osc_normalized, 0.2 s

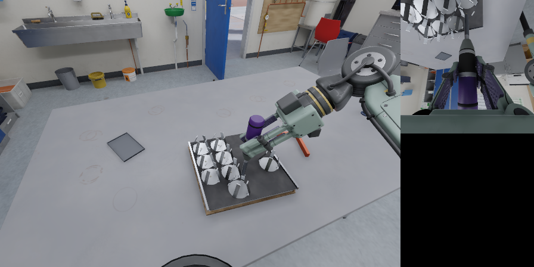R 537 -137 243, 2 73 -69, -100 4 2, 32. Base. Camera 240 -4 543, 74 -3 -67, -4 -100 0

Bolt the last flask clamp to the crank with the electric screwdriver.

[0.000, 0.000, 0.000, 0.000, 0.000, 0.000, 0.66, 0.000, 0.000, 0.000]
